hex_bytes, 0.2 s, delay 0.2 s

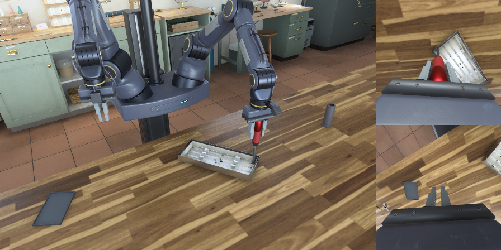R -322 470 829, 0 100 0, 99 0 14, 11. L 226 588 854, -1 100 2, -95 -1 -31, 35. Base. Camera 742, -3 53 85, 100 6 0

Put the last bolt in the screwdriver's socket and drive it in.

800800800800800800E6E7FB7FC805800800800C5B800800800
